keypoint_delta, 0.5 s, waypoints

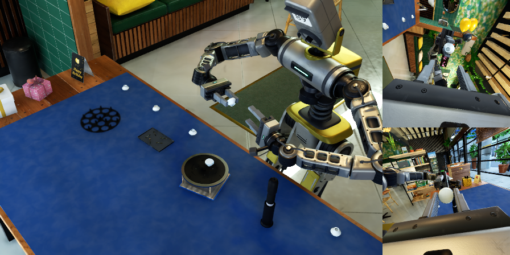R 135 906 1251, 51 -3 -86, -86 -4 -51, 36. L 203 921 1182, -50 -12 86, 7 -99 -10, 54. Base. Camera 1280, -1 64 77, 100 1 0

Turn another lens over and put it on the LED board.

R460522476490628539506621532 L581527462490609518519594466
